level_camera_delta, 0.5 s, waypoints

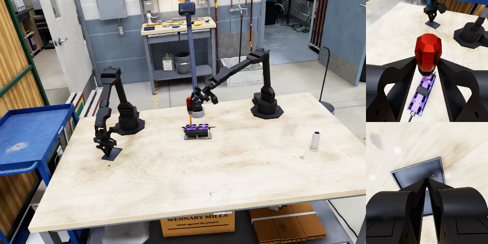R -527 988 1318, 0 100 -1, -86 0 52, 2. L -25 773 1454, -78 56 -27, -31 1 95, 30. Camera 1003, -5 52 85, 100 9 0

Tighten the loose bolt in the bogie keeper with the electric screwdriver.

R500500500500500500498 L500500500500500500490
